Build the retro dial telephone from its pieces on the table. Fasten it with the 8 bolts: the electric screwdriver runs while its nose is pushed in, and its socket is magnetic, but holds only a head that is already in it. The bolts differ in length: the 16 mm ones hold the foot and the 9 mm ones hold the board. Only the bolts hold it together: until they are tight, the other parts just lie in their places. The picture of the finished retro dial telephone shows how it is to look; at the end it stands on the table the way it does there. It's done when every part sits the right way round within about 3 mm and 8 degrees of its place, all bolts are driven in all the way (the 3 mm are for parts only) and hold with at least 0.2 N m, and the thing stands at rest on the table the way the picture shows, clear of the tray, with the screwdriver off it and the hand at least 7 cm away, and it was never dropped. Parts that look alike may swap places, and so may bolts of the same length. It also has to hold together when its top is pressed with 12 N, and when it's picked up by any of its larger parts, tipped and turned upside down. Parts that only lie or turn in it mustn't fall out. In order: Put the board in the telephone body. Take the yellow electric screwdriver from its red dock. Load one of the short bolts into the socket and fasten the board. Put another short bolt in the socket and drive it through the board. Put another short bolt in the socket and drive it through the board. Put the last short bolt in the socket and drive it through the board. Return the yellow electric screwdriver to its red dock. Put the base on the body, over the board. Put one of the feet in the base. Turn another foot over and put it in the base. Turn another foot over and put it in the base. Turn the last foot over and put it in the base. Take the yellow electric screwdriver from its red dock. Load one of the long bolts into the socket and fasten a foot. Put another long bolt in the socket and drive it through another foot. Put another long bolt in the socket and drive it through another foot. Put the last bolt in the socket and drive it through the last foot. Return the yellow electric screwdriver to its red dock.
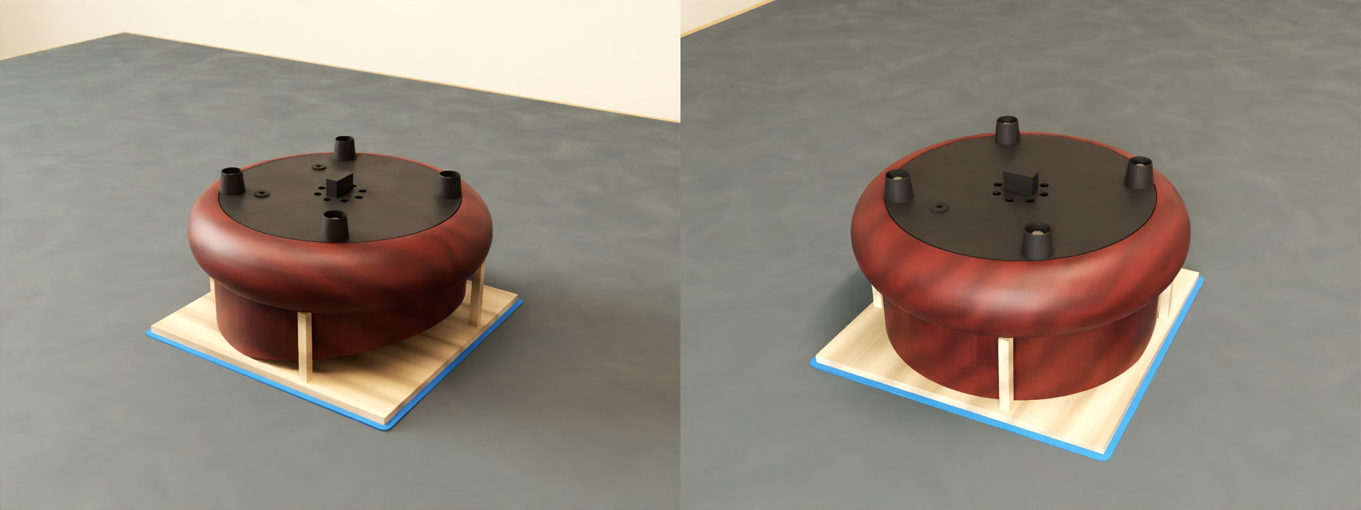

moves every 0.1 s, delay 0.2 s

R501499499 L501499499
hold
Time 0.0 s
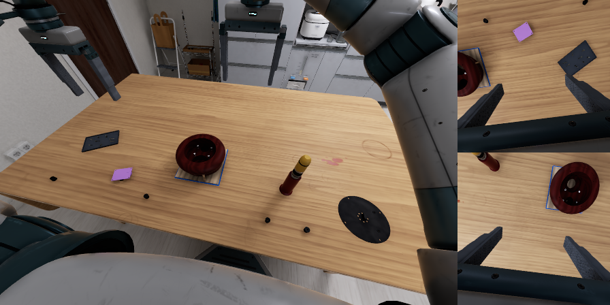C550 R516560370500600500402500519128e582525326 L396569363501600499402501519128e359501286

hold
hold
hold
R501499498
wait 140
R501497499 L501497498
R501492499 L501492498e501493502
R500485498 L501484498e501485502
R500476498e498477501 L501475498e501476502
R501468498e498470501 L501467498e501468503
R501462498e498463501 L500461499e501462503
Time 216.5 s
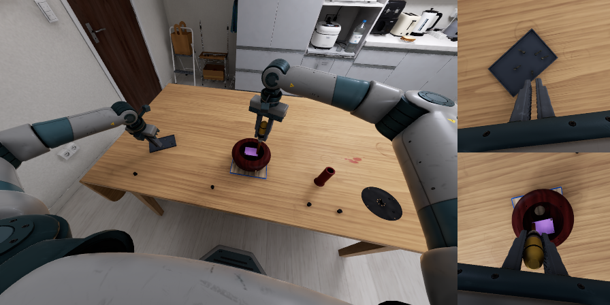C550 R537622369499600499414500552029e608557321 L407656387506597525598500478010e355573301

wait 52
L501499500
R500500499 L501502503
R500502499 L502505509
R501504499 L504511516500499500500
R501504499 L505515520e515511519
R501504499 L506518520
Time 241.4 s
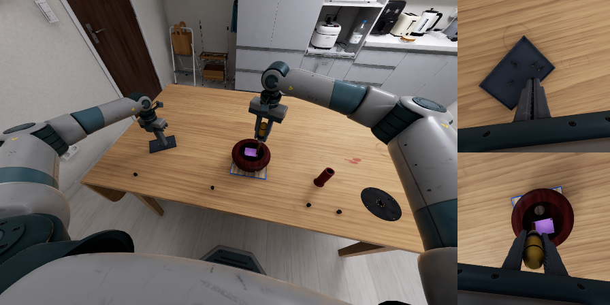C550 R536620368499600499415500552029e607557321 L415660392511599499594489467002e368578317

R455464480 L560481467504529471500
R446467475 L560481466506528471500
R441467473 L560480466508527470500
R440467472 L560479466510526470500
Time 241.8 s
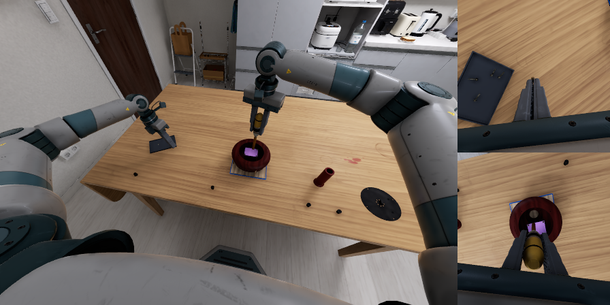C550 R526608364499600499414500552029e599550325 L433655382537593494573467440002e365580312

R440468472 L560479466512525470500
R441469473e452467508 L559478467514524469500
R444470475 L558478467515523469500e501521490
R454475479 L558477467517521469500
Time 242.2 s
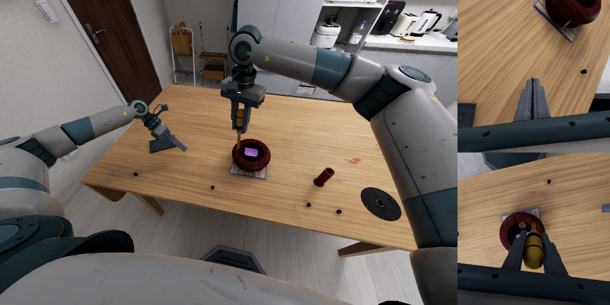C550 R507598356500600499414500552029e585543329 L451649372562578489540457419002e363585308

R466481484 L558476466518519469500
R480489490 L557476467519516468500
L556476467520515468500
L553477468521513469500
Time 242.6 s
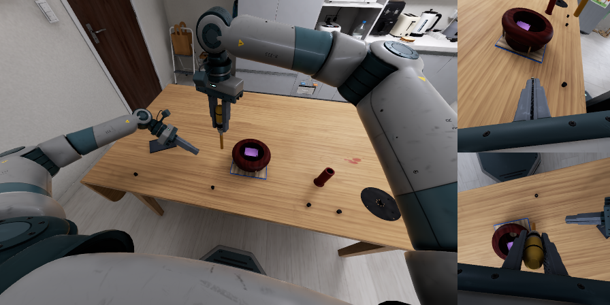C550 R493591350500600499414500552029e574536330 L470642362581556485506466406002e364592305

L549478470521510471500
L539481475517507476500
L529485481512505482500
L517491489507503489500
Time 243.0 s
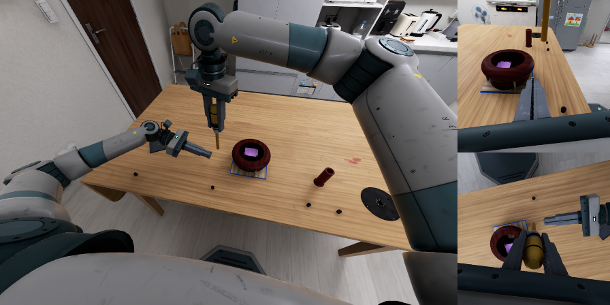C550 R491590349499600499414500552029e573535329 L486635353593531482485489402002e368604300

hold
hold
hold
hold
